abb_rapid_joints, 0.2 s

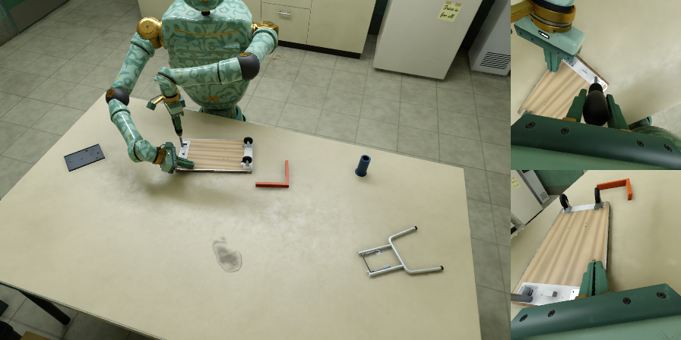R joints 70 27 -69 66 -87 82 -108, 549 -47 790, -22 79 -57, 97 26 0, 2. L joints 113 -6 -99 84 131 -98 59, 437 -105 911, 0 1 -100, -87 -50 -1, 34. Torso joints 233. Base. Camera 1477 246 1854, -65 -2 -76, -4 100 1
T_ROB_R: MoveAbsJ [69.5,26.6,-68.6,65.9,-86.6,81.7,-107.6], vmax, fine, tool0;
T_ROB_R: g_MoveTo 1.9;
T_ROB_L: MoveAbsJ [112.6,-6.3,-99.1,84.3,130.5,-97.6,58.6], vmax, fine, tool0;
T_ROB_L: g_MoveTo 34.0;
Set_torso [232.7];
Set_base [0.0,0.0,0.0];

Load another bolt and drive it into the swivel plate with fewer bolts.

T_ROB_R: MoveAbsJ [69.6,26.6,-68.8,65.9,-86.9,81.6,-107.4], vmax, fine, tool0;
T_ROB_R: g_MoveTo 3.5;
T_ROB_L: MoveAbsJ [113.6,-5.3,-98.0,84.8,131.7,-98.0,58.2], vmax, fine, tool0;
T_ROB_L: g_MoveTo 24.2;
